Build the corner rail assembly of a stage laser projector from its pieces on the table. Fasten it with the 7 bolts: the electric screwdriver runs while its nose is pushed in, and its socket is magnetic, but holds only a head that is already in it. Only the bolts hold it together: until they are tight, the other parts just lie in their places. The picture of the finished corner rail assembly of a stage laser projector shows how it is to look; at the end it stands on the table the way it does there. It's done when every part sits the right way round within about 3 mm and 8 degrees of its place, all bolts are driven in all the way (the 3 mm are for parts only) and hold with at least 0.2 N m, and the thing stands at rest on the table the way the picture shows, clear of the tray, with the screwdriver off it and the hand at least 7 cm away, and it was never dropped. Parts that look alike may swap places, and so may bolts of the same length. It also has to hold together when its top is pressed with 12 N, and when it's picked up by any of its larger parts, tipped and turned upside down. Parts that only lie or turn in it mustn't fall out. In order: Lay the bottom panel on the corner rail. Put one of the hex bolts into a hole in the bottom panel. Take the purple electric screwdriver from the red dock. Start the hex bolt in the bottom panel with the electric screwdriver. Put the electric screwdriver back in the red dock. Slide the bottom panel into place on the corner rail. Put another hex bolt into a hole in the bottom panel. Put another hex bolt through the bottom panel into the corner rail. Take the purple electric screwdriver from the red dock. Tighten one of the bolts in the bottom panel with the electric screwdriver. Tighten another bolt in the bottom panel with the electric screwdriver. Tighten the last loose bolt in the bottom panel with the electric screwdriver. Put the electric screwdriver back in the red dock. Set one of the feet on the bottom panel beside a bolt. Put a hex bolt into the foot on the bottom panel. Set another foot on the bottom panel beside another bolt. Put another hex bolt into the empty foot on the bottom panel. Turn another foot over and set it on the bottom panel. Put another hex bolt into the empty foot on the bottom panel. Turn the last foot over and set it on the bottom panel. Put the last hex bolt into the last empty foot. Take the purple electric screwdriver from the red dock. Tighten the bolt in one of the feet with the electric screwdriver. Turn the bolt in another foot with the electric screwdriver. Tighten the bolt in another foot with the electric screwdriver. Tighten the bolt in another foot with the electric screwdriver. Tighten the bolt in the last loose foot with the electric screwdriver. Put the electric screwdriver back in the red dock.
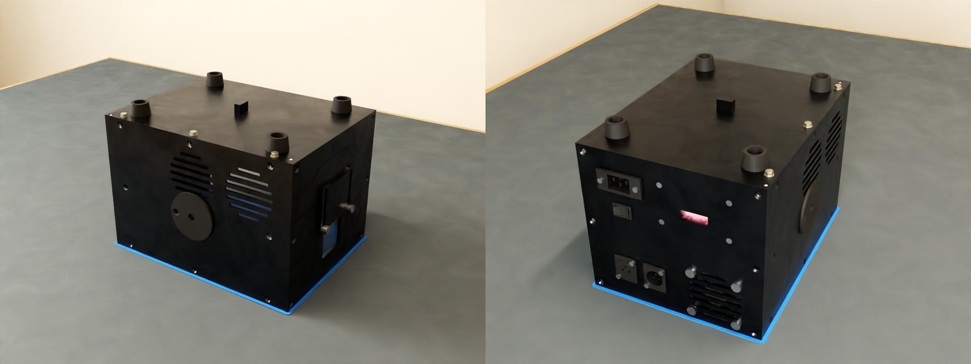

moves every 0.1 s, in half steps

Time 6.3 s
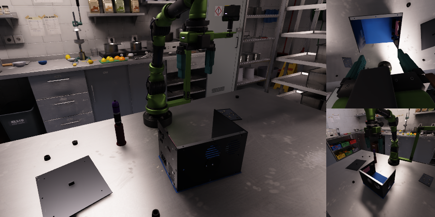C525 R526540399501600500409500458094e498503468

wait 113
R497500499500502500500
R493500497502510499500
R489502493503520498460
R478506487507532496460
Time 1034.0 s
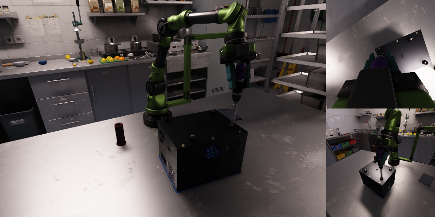C525 R559549387504591460400500491034e507505469

hold
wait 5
R499500503
R499502503
R500504500
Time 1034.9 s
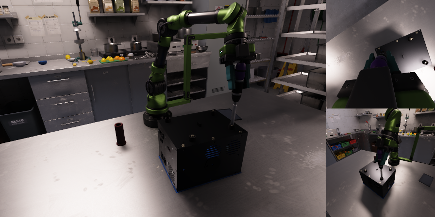C525 R559549387504591459400500491034e506504469

R500504500
R500506500
hold
hold
hold
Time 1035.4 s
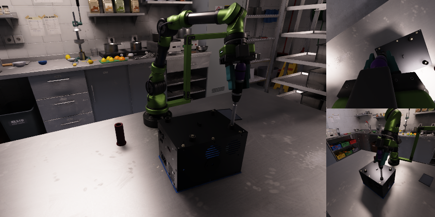C525 R559549387504591459400500491034e506504469

hold
hold
R500504500
R500500500
R500498500
R500498500
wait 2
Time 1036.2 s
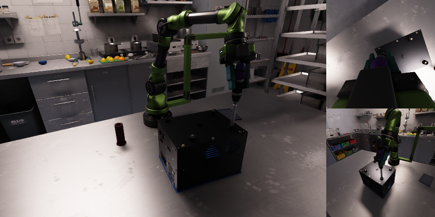C525 R559549387504591459400500491034e506505469

hold
hold
hold
hold
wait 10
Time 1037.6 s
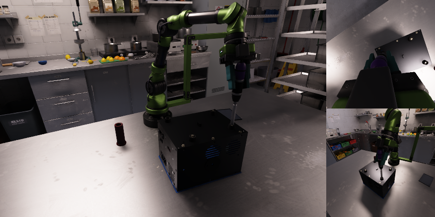C525 R559549387504591459400500491034e506505469

hold
hold
hold
hold
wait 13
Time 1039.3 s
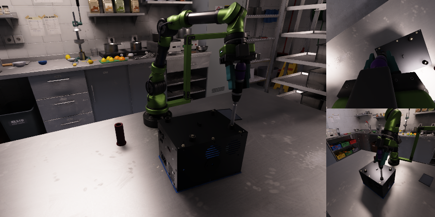C525 R559549387504591459400500491034e506505469

hold
hold
hold
hold
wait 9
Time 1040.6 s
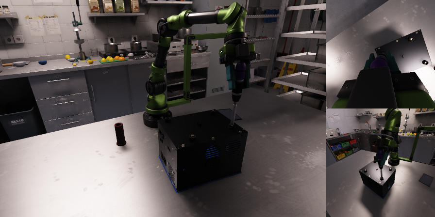C525 R559549387504591459400500491034e506505469

hold
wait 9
R500498500
R500496500
R501496497
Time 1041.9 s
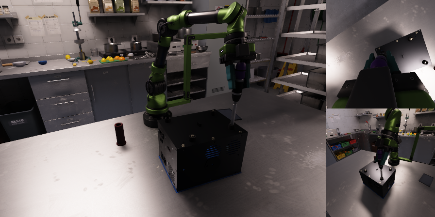C525 R559549387504591459400500491034e506505469

R503496493
R502498492
R502498492
R504498491
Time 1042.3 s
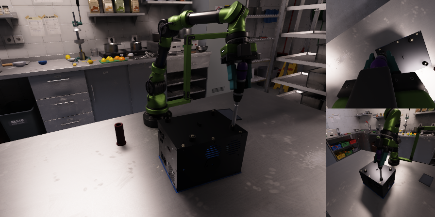C525 R559549386504591460400500491034e507505468

R505498492
R505500492
R503500493
R501500495
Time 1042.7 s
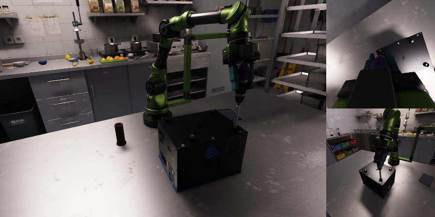C525 R560549384504591460400500491034e509506466

R501500497
R500502500
R500504500
R500504500
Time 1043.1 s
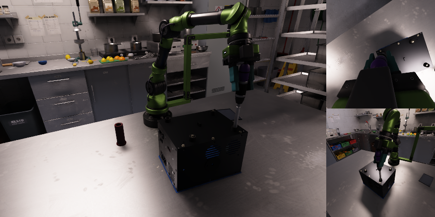C525 R560550384504591459400500491034e509506466

hold
R500500500
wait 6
R501502502
R501506502
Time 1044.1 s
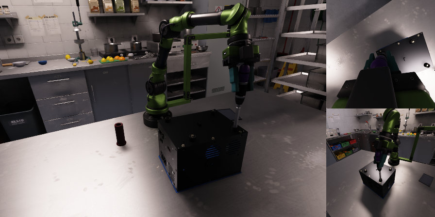C525 R560550384504591459400500491034e509506466

R500510500
R500512500
hold
R501510502
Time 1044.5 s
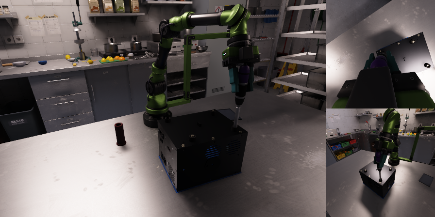C525 R560551384504591459400500491034e508506467

hold
R501512502
hold
R501512502
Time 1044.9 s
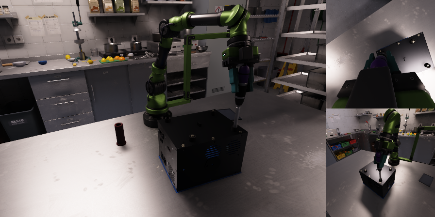C525 R560551384504591459400500491034e508506467

R501512502
hold
hold
R500512500
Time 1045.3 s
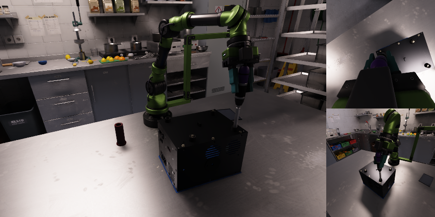C525 R560551384504591458400500491034e508506467

hold
hold
R501512502
hold
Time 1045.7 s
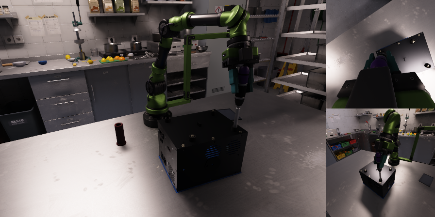C525 R560552384504591459400500491034e508506467

R500512500
R500512500
R500514500
hold
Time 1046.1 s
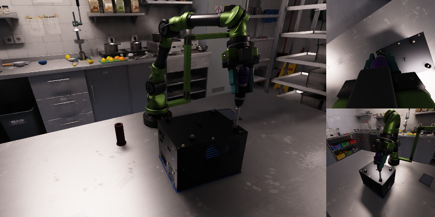C525 R560552384504591459400501491034e508506467

hold
hold
R501514502
hold
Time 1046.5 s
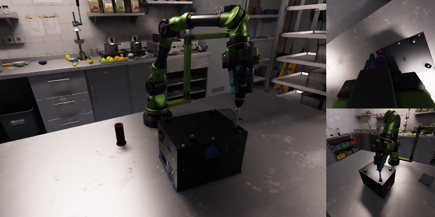C525 R560552384504591459400501491034e508506467

hold
hold
hold
hold
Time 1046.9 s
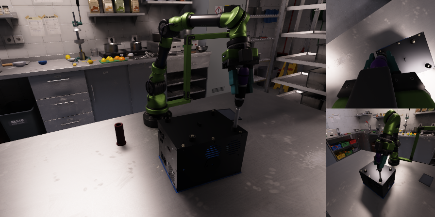C525 R560552384504591458400500491034e508506467

R500514500
hold
hold
hold
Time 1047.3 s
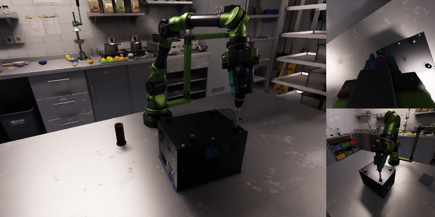C525 R560552384504591459400501491034e508506467

hold
R500514500
hold
hold
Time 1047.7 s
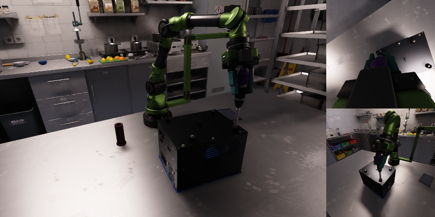C525 R560552384504591459400501491034e508506467

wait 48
R501510502
R500504500
R501498502
R499490503
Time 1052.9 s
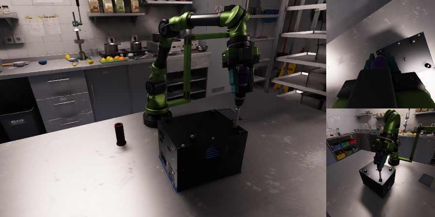C525 R560551384504591459400501491034e508506467

R500480507
R498466515
R499466529
R499472545
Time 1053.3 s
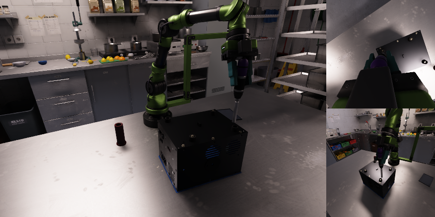C525 R560546389504591459400500491034e507505469

R500478561500498500500
R497484577500496500500
R495492585
R492502587502498499500
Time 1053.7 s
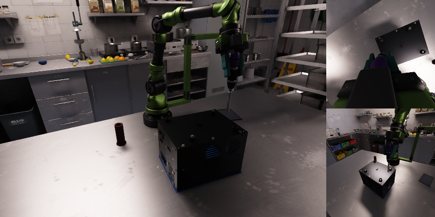C525 R559543403505591459401501489034e501501479

R487508578502498499500
R485508560500498500500
R485508542500498500500
R489506525
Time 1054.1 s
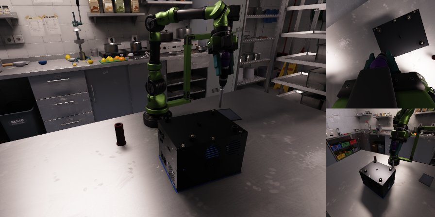C525 R556545416506591459401501487034e492500488

R492504514
R497502507
hold
hold
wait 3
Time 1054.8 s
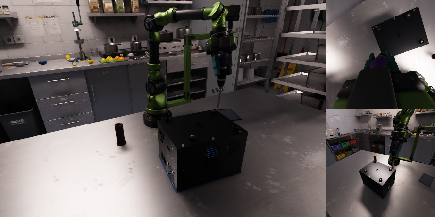C525 R555546418506591460401501487034e491500489

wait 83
R496500500
R490500499
R481502495
R473504493
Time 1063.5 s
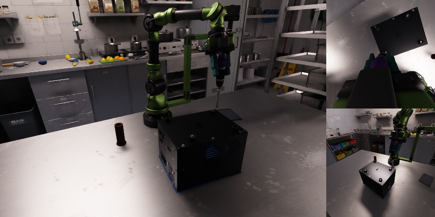C525 R553546417506591460401501487034e490500490

R475506494
R484506496
R492506498
R497504499
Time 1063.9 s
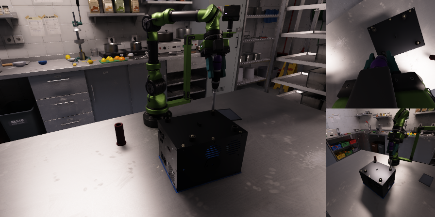C525 R549548416506591460401501487034e488500491

hold
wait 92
R501498502
hold
hold
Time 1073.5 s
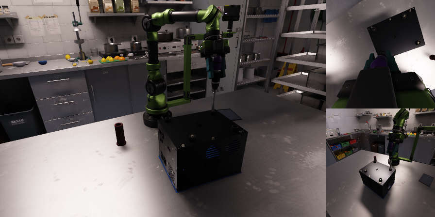C525 R549548416506591460401501487034e488500491

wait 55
R502500499
hold
R500498500
hold
hold
hold
hold
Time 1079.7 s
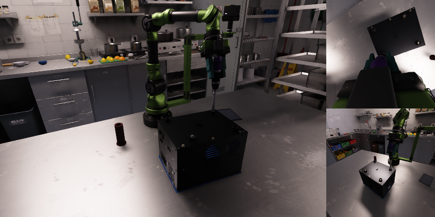C525 R549548416506591460401501487034e488500491

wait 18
R500500500
R500502500
R500502500
R500502500
R500502500
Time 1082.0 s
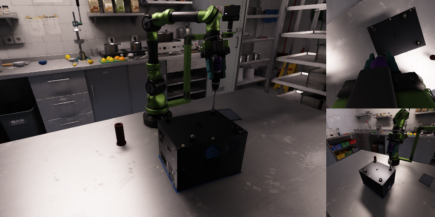C525 R549549416506591460401501487034e488500491

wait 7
R500500500
hold
R500500500
hold
hold
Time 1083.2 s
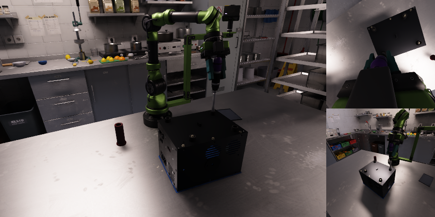C525 R549549416506591460401501487034e488500491

hold
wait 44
R501496502
R499496505
R498496508
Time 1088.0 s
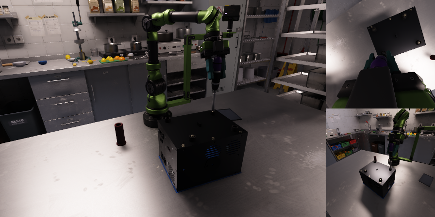C525 R549549417506591459401501487034e488500491

R496498509
R497498511
R499498510
R498498508
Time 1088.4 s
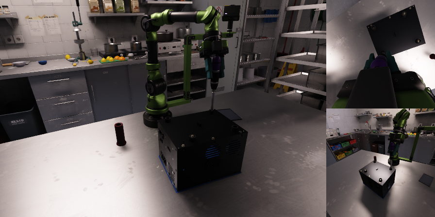C525 R549549419506591459401501487034e487500493

R499500505
R499502503
R499504503
R498506501
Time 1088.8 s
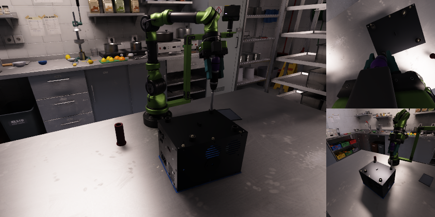C525 R548550419506591460401501487034e486500493

R500504500
R502502499
hold
R500500500
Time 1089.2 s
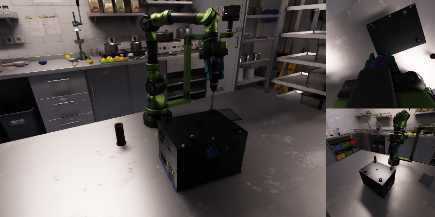C525 R549550419506591459401501487034e487500493

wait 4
R500502500
R500506500
R500510500
R498512501
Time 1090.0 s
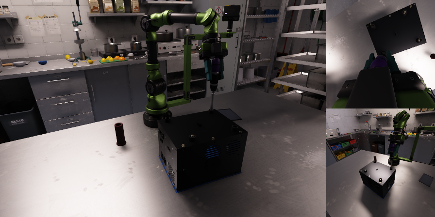C525 R549551419506591459401501487034e486500493

hold
hold
R501510502
hold
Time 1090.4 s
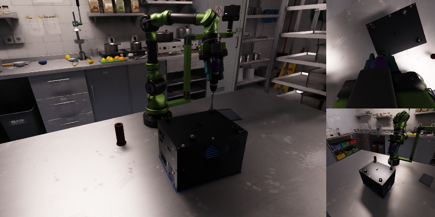C525 R549551419506591459401501487034e486500493

R499510503
R498510501
hold
R500510500
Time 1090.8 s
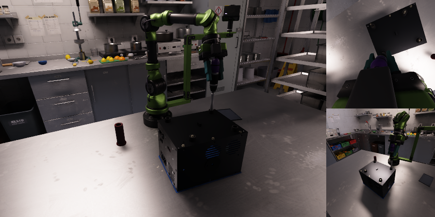C525 R548551419507591459401502487034e486500494

hold
hold
R499510503
hold
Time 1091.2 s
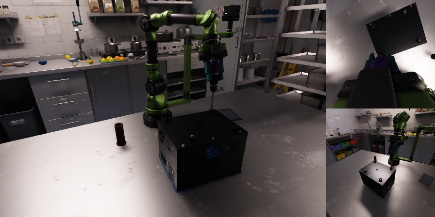C525 R548552420507591459401502487034e486500494

hold
R500510500
hold
R500510500
